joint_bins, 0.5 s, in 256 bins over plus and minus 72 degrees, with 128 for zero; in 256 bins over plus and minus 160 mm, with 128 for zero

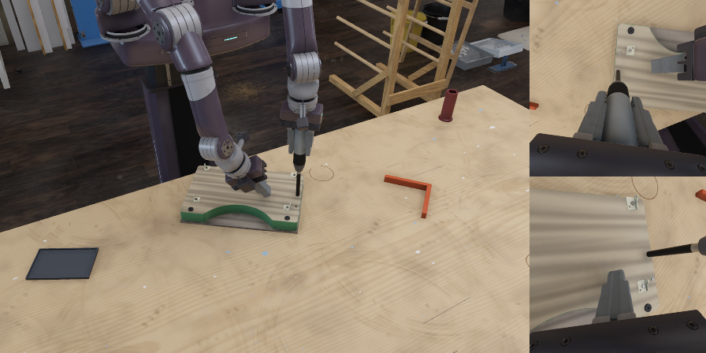R joints -12 65 42 55 75 36 -27, 455 20 74, -1 57 -82, 50 71 49, 0. L joints -12 48 21 84 -2 28 152, 480 105 198, -3 2 -100, -65 -76 0, 32. Torso joints 852. Base. Camera 1332 -429 899, -70 36 -62, 46 89 -1

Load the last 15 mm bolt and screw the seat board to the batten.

128 128 128 128 128 128 128 0 128 126 128 129 128 129 128 60 128 128 128 128
